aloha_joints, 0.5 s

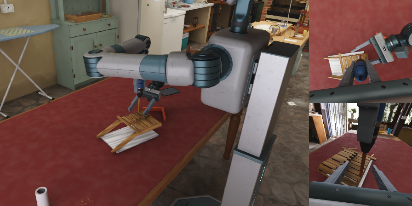R joints 43 38 -71 96 -64 42 -74, 517 10 858, -8 91 -40, 100 8 -1, 84. L joints 81 16 -86 107 82 -94 74, 522 -11 979, 1 0 -100, -28 -96 0, 36. Torso joints 767. Camera -262 1065 1594, 48 -75 -46, -82 -56 6
[1.422, 0.278, -1.504, 1.863, 1.434, -1.635, 1.296, 0.28, 0.751, 0.661, -1.231, 1.679, -1.117, 0.736, -1.289, 0.66, 0.767]

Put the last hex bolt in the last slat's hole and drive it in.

[1.416, 0.279, -1.509, 1.862, 1.426, -1.630, 1.295, 0.00, 0.752, 0.661, -1.236, 1.679, -1.129, 0.730, -1.289, 0.66, 0.766]
